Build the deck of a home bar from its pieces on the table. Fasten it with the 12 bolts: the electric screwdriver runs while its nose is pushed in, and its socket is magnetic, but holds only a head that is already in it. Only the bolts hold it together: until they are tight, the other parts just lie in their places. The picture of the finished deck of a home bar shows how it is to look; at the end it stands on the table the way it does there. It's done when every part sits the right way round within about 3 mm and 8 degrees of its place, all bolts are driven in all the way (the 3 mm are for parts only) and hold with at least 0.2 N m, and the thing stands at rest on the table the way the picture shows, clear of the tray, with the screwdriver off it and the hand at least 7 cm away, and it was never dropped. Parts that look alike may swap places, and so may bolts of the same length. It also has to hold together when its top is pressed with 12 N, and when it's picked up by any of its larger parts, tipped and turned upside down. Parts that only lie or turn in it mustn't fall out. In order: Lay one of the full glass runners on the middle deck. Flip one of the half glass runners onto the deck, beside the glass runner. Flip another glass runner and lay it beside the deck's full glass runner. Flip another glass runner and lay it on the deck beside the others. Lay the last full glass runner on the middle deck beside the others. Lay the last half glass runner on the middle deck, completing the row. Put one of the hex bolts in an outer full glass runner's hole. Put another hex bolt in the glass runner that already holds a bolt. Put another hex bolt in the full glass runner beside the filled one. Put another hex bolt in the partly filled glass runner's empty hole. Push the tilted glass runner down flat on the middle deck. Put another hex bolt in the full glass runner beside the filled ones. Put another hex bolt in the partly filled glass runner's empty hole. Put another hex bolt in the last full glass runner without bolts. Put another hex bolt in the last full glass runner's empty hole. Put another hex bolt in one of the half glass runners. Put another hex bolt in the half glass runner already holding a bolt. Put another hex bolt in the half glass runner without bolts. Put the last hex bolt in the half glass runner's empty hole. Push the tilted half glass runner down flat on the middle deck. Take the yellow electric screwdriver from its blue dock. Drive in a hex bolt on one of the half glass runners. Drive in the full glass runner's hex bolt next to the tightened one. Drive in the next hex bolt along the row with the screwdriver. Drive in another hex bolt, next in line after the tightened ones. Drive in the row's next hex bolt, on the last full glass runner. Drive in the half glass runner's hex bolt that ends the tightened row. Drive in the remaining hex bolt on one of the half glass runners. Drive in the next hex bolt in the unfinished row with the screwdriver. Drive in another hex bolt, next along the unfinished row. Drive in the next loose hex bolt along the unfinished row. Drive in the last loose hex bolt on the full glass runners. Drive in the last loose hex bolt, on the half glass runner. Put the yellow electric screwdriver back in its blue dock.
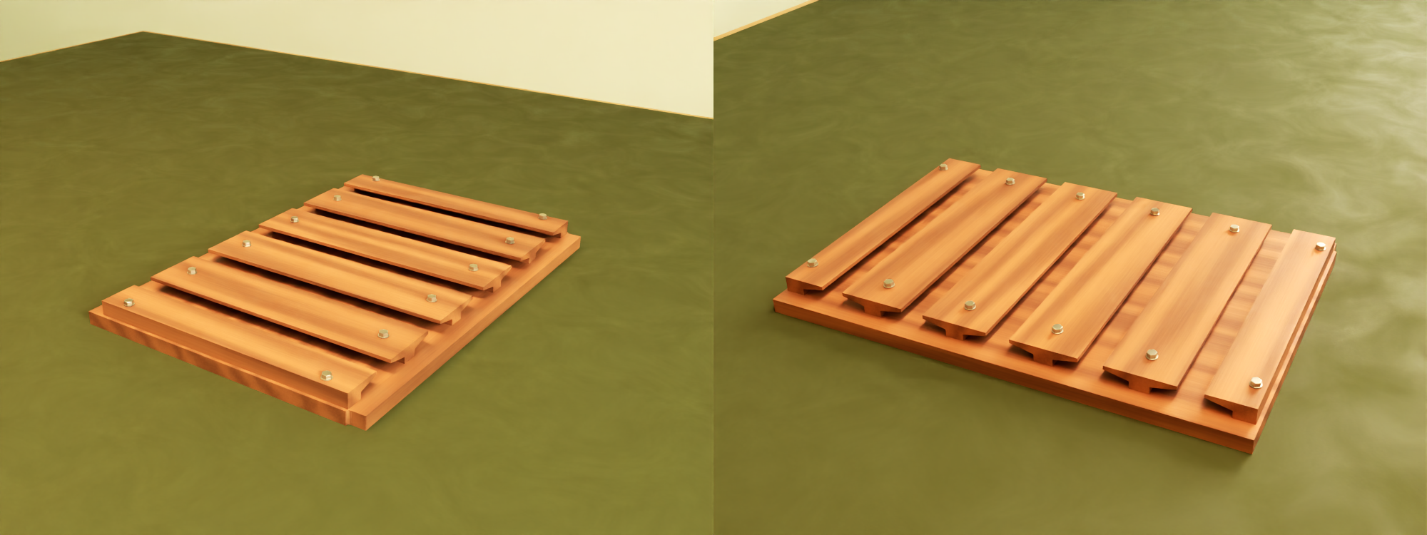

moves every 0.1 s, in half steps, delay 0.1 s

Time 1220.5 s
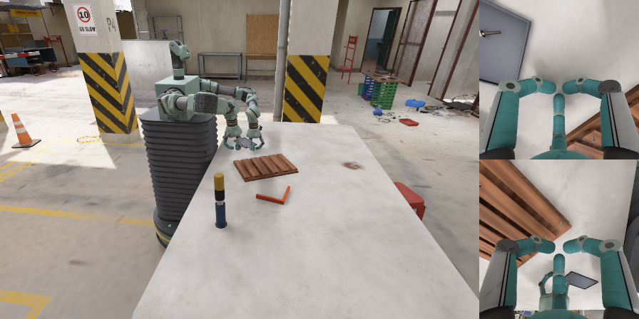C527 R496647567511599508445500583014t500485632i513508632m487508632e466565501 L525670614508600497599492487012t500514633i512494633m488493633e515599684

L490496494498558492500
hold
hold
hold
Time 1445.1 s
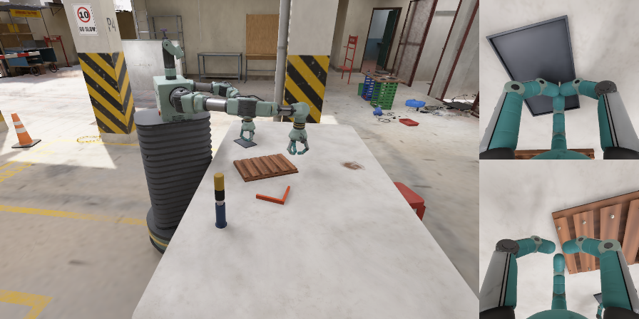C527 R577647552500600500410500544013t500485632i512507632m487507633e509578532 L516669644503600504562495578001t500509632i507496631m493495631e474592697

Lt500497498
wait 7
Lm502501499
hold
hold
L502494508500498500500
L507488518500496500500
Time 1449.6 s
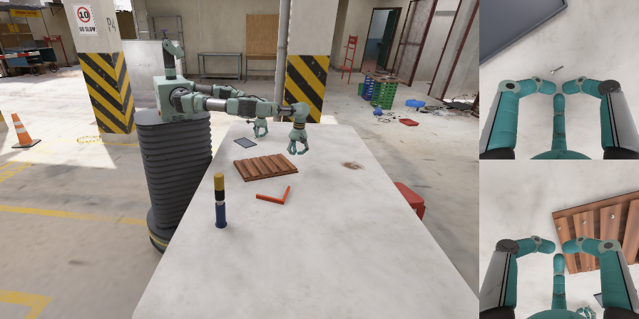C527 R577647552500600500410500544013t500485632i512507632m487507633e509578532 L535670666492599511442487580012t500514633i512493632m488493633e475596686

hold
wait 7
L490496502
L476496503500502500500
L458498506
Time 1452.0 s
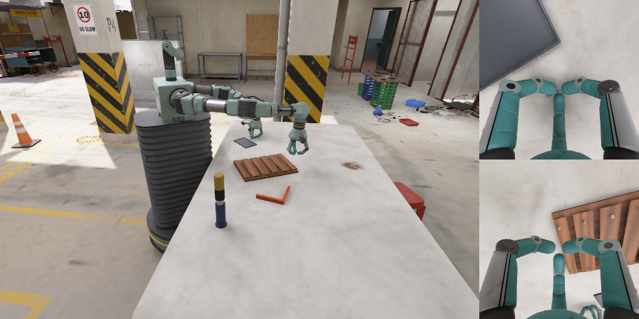C527 R577647552500600500410500544013t500485632i512507632m487507633e509579532 L526673667492599511442486580008t500512632i510494631m490494631e473598698

Lt500497499i497502499m503502499
Lt500498499i497501499m503501499
L496498500500498500500t500499500i499500500m501500500
Li498500500m502500500
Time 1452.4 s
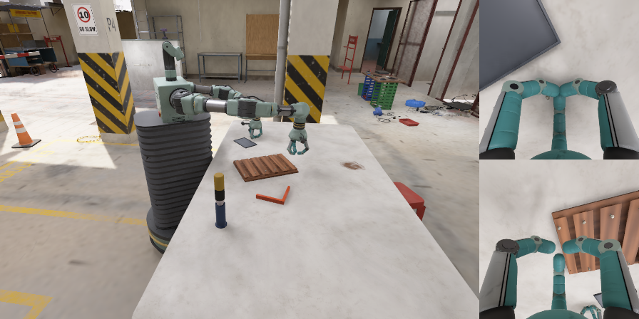C527 R577647552500600500410500544013t500485632i512507632m487507633e509579532 L526673668492599511442486580001t500509631i508496630m493497630e473598698

hold
Lt500499500
Li498501499
Lt500498499m502501499
Lt500498499i497501499
hold
Lm503501499
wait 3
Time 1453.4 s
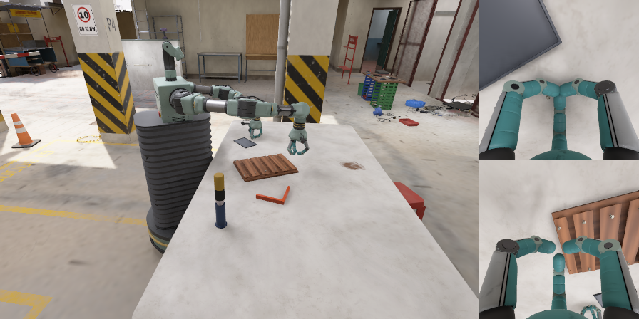C527 R577647552500600500410500544013t500485632i512507632m487507633e509579532 L526673667492599511441486580000t500509631i507497631m493497631e473598698

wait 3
R496496504
R491494514502500500500 L496498502
R487490528504500500500 L496492502
R476484551510500500500 L498478502498500498500
R467480575514500501500 L500462502496502498500
R458476600518500501500 L502446498484508493500t500498499
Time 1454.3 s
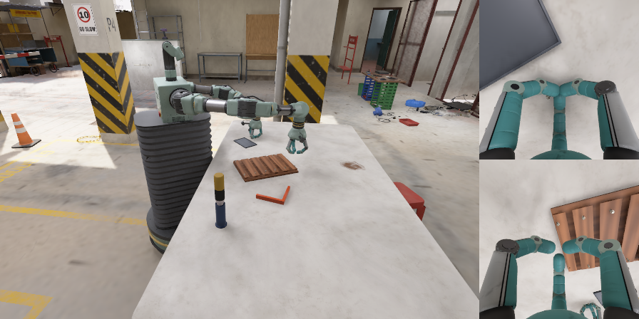C527 R576647555500600502410499544013t500485632i512507632m487507633e509578532 L526673667492599511441486580000t500509631i507496631m493497631e473598698

R451476618520500503500 L506436492470516489500
R447476630522500503500 L515436487451528482500
R445476634524500503500 L523440479431538473500t500498499
R445474634524500503500 L533450473411548469500
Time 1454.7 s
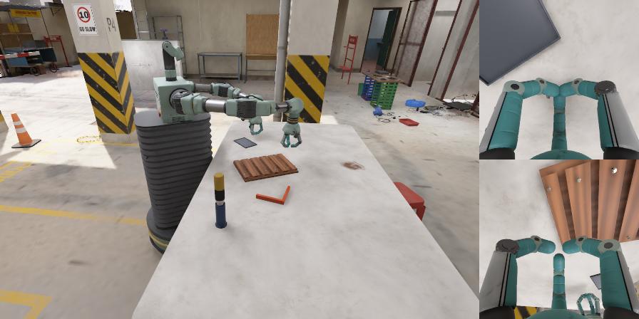C527 R570644571499599511410494543013t500485632i512507632m487507633e508578531 L528664666497600500446499584000t500508631i507496631m493497631e471595705

R445474632524500503500 L539460469401552462500
R445472632524500503500 L539468471401552462500t500498499
R445472632524500501500 L535474475409546465500
R445470632524500501500 L529480481427536471500
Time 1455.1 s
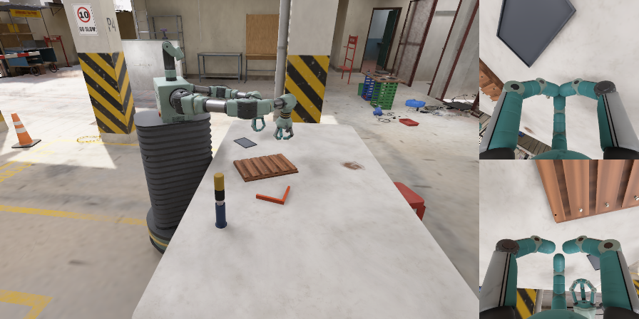C527 R562640592498597523410488542013t500485632i512507632m487507633e509579532 L533658660506588454473546584000t500508631i507496631m493497631e465604715

R445470632524500501500 L519486485447526478500
R445472634524500503500 L508490490469516485500t500498499
R443474632526500503500
R443472634526500503500 Li497502498
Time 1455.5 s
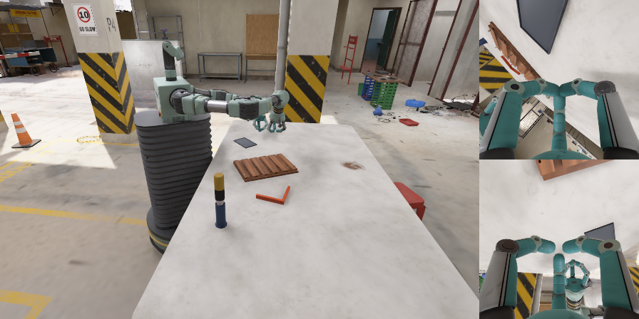C527 R554636612498594535410483541013t500485632i512507632m487507633e511581536 L537655657506568427493574567000t500508632i507496631m493497631e464610712

R441470632524500503500e518512551
R441470632524500501500
R443474630524500501500
R449486624522500501500
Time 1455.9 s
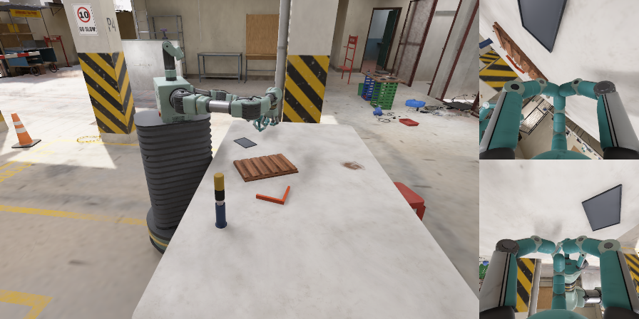C527 R546632632496589546411477538013t500485632i512507632m487507633e514582544 L538655657506566425496576565000t500508632i507496631m493497631e464611712

R456498614520500503500
R466510597
R475520577510500500500
R484524553
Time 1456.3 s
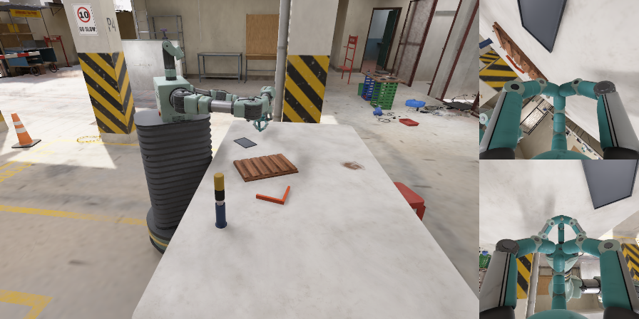C527 R540631650496583555411472535013t500485632i512507632m487507633e516586552 L538655657506566425496575565000t500508632i507496631m493497631e464611711

R491524532
R493516516
hold
hold
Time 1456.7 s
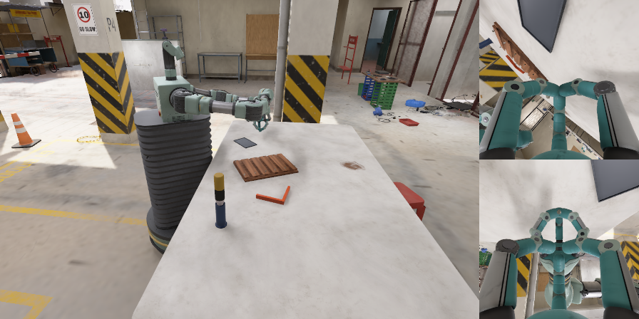C527 R538635657496582557411471535013t500485632i512507632m487507633e517589557 L538655657506566425495575566000t500508632i507496631m493497631e464610711

R498498502
hold
hold
hold
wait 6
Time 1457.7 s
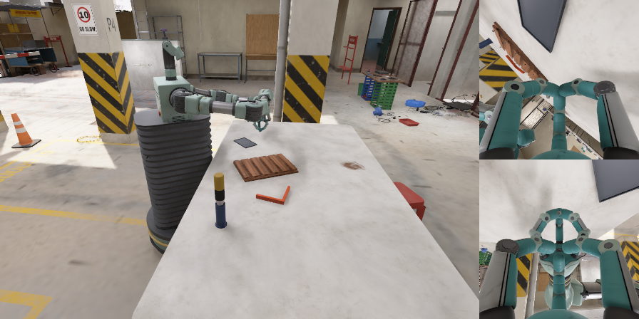C527 R538636658496582557411471535013t500485632i512507632m487507633e517589557 L538655657506566425495575566000t500508632i507496631m493497631e464610711

R496498500
R496506496
R496518490
R497536482
R499552478
R499560482
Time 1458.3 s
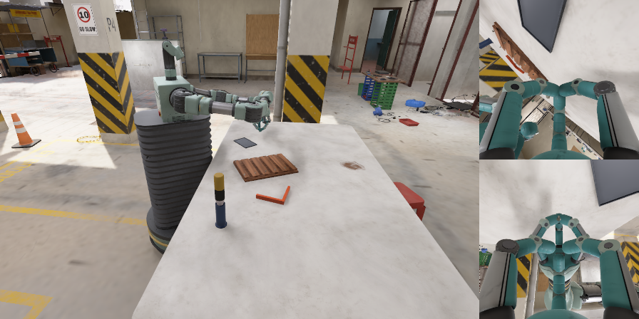C527 R538639656496582557411471535013t500485632i512507632m487507633e517591556 L538655657506566425496575566000t500508632i507496631m493497631e464610711

R496558490
R496550502
R496538510
R496528512
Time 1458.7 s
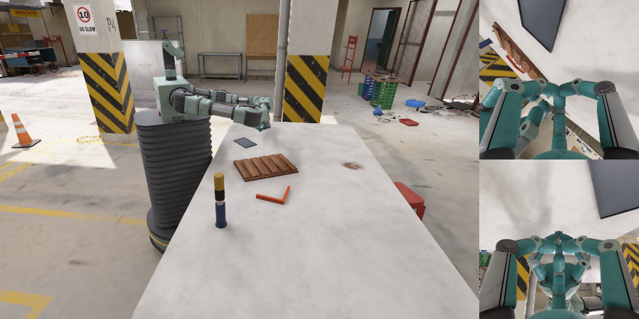C527 R538648654496582557411471535013t500485632i512507632m487507633e516596555 L538655657506566425495575566000t500508632i507496631m493497631e464610711

R498518512500500500500
R498510508
hold
hold
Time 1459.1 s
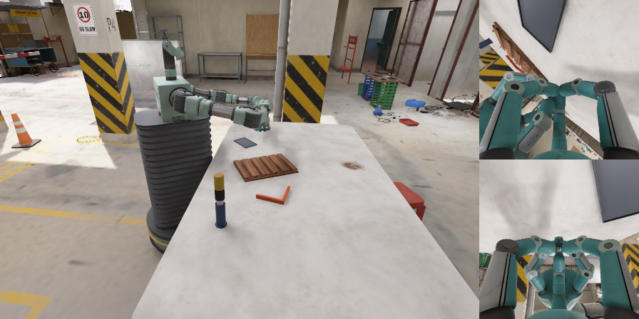C527 R538651656496582557411471535013t500485632i512507632m487507633e516598556 L538655657506566425495575566000t500508632i507496631m493497631e464610711

Ri501501500
hold
hold
Ri501501501
hold
Rt500500501
hold
R496500502
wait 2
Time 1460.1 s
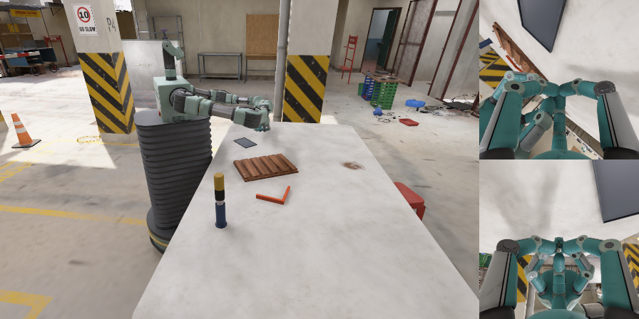C527 R538651656496582557411471535013t500485633i513507633m487507633e516599557 L538655657506566425495575566000t500508632i507497631m493497631e464611711

Rt500499500i500501501
hold
hold
hold
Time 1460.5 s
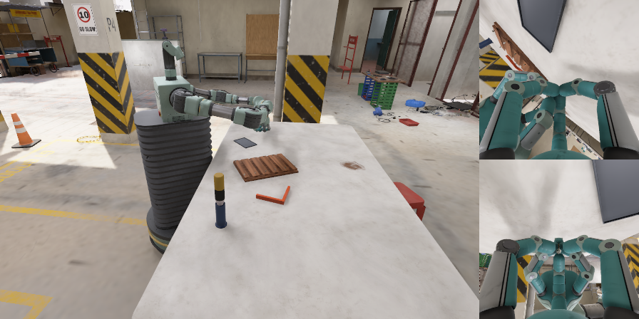C527 R538652656496582557411471535014t500485633i514507633m487507633e516599557 L538655657506566425495575565000t500508632i507497631m493497631e464610712

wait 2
Ri498501500m501500500
Rt500501500i497499499m502499499
Rt500504498i495498497m505497497
Rt500506497i492496495m508496495
Rt500507496i491496494m508495494
Rt500504498i495497497m504497497
R498498500t500504498i495497497m504498498 Lm504501498
